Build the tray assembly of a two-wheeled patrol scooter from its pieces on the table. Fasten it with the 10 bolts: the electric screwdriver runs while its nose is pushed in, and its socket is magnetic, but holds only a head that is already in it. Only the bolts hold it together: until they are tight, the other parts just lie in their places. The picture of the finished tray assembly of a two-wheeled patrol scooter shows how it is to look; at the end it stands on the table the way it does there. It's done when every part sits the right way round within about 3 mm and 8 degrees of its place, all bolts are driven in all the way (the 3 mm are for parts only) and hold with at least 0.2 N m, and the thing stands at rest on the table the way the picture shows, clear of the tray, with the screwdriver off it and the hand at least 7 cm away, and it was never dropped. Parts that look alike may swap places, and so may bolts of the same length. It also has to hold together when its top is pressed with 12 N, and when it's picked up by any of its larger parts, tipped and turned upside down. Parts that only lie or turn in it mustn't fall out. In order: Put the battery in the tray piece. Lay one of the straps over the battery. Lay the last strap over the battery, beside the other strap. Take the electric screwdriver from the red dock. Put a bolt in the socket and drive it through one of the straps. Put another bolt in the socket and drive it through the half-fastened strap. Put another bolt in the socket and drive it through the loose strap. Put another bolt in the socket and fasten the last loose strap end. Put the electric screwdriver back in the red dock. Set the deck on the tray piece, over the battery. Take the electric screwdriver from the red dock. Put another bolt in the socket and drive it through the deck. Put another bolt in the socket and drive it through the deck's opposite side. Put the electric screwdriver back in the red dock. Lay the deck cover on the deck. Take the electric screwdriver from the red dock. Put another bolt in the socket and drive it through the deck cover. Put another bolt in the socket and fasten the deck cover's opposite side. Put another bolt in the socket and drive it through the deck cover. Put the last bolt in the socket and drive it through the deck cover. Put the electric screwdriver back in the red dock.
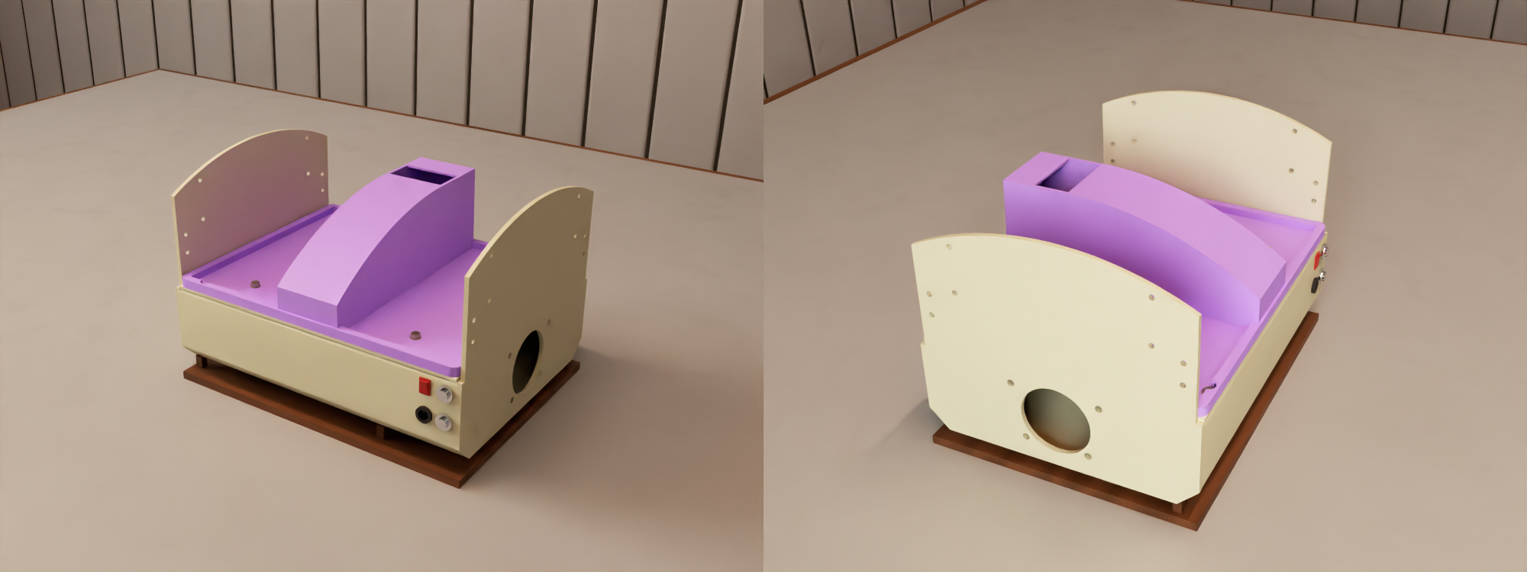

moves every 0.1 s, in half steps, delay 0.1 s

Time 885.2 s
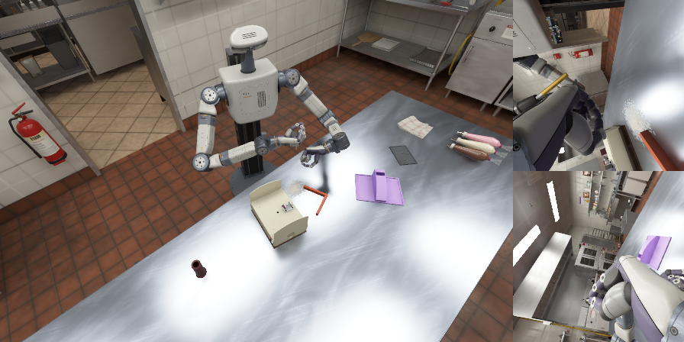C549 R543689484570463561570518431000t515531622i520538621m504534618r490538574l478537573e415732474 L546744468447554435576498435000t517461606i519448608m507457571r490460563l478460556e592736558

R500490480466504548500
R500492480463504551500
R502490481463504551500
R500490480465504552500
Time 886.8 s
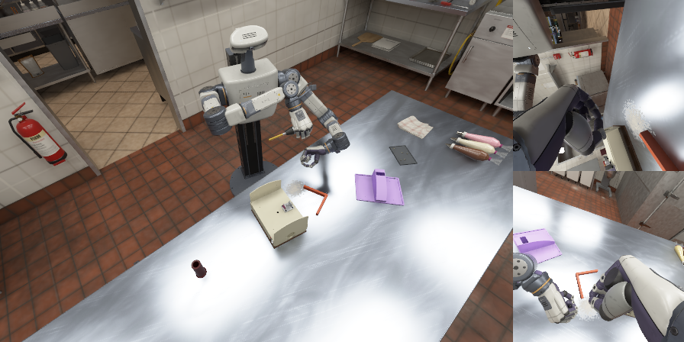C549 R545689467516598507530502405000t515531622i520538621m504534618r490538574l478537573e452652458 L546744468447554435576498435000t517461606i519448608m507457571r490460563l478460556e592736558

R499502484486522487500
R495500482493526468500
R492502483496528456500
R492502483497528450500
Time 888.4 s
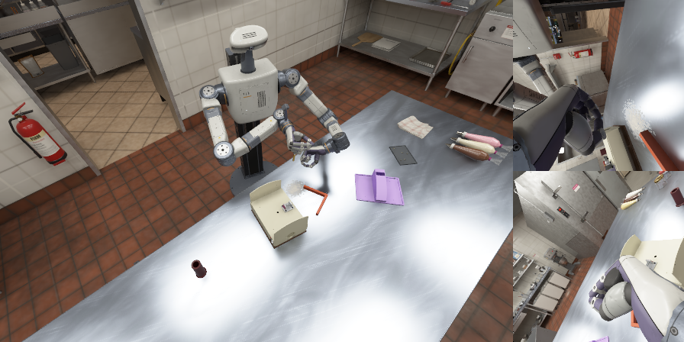C549 R546691450585504447447518417000t515531622i520538621m504534618r490538574l478537573e450709462 L546744468447554435576498435000t517461606i519448608m507457571r490460563l478460556e592736558

R507516494497516470500e524598562
R505520498499512479500e518580560
R504520502501508489500e513552544
R503516504
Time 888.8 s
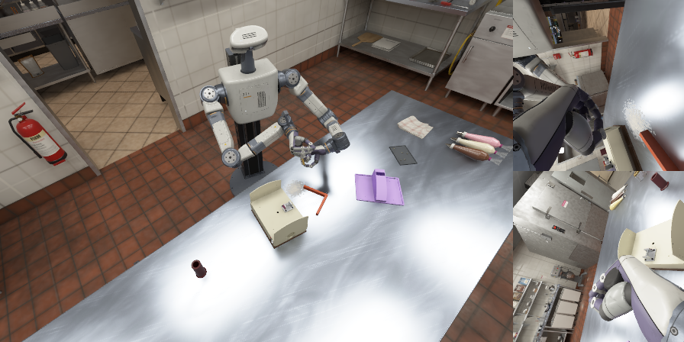C549 R547695448579490439443526422000t515531622i520538621m504534618r490538574l478537573e454724472 L546743468447554435576498435000t517461606i519448608m507457571r490460563l478460556e592736558

R502512505500500500500e501518516
R503506504
R501502503e501514512
hold
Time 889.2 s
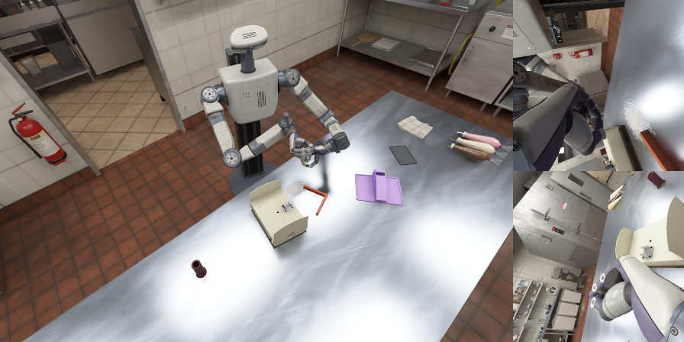C549 R547697449579489439443526422000t515531622i520538621m504534618r490538574l478537573e455730477 L546744468447554435576498436000t517461606i519448608m507457571r490460563l478460556e592736558

hold
hold
R500500500503500499500
hold
hold
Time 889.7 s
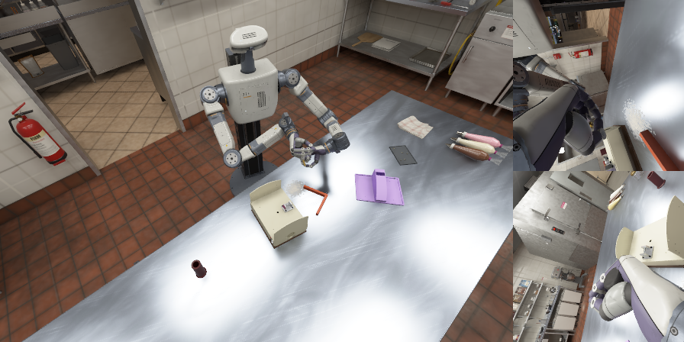C549 R547697449578489439443527422000t515531622i520538621m504534618r490538574l478537573e455730477 L546743468447554435576498435000t517461606i519448608m507457571r490460563l478460556e592736558

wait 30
R501498503500496500500
R502496505498490499500e489512506
R504496506498486499500e482518509
R504496506496484498500e481518511
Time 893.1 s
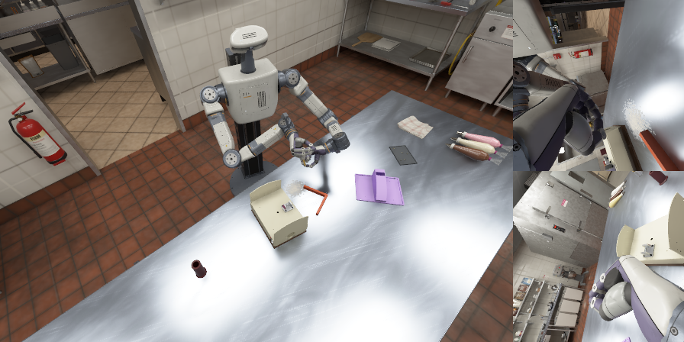C549 R548697450581488442446527420000t515531622i520538621m504534618r490538574l478537573e453731478 L546744468447554435576498435000t517461606i519448608m507457571r490460563l478460556e592736558

R505496509496482498500e481522513
R505496509496482498500e479522512
R506496507495482497500
R506496507495482497500
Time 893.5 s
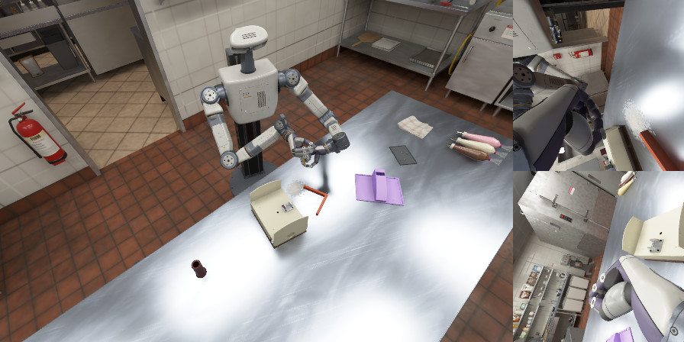C549 R549696452587485453457525413000t515531622i520538621m504534618r490538574l478537573e449736480 L546744468447554435576498435000t517461606i519448608m507457571r490460563l478460556e592737558

R505496509496480498500e475512506
R503496508496482498500e478518514
R501498507496488498500
R500500504498492499500
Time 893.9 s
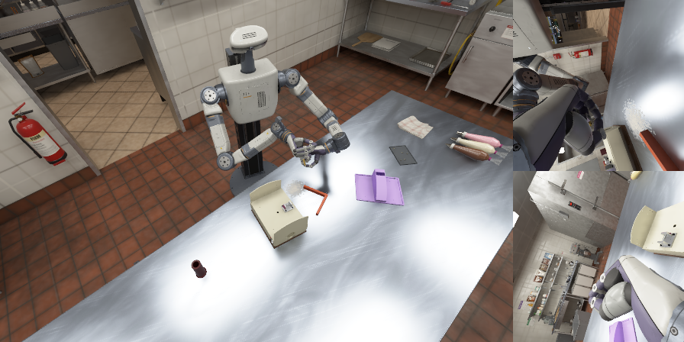C549 R550695454592481467471522407000t515531622i520538621m504534618r490538574l478537573e443738481 L546743468447554435576498435000t517461606i519448608m507457571r490460563l478460556e592736558

R501502503
hold
hold
hold
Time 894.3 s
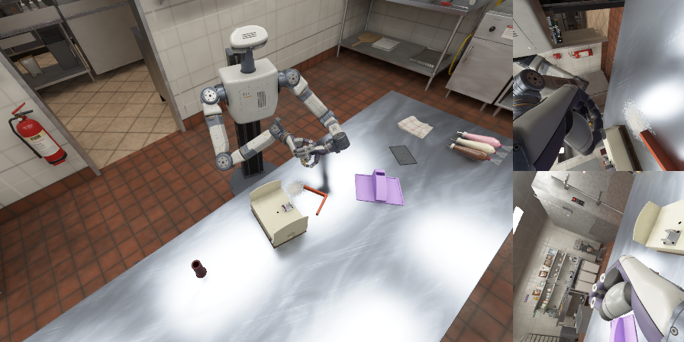C549 R551696455593480470474521406000t515531622i520538621m504534618r490538574l478537573e442739481 L546743468447554435576498435000t517461606i519448608m507457571r490460563l478460556e592736558

hold
hold
hold
hold
R500500500
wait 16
R500500500
R500502500
hold
R501502498
